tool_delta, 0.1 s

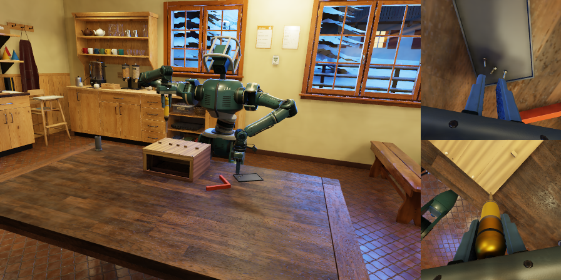R -259 254 1654, 0 100 0, -82 0 -58, 31. L 182 569 1423, 0 100 0, -19 0 -98, 18. Base. Camera 1369, 1 27 96, 100 -5 0

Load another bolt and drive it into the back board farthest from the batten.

R500500499500500500469 L484504490500500500512 B500500500
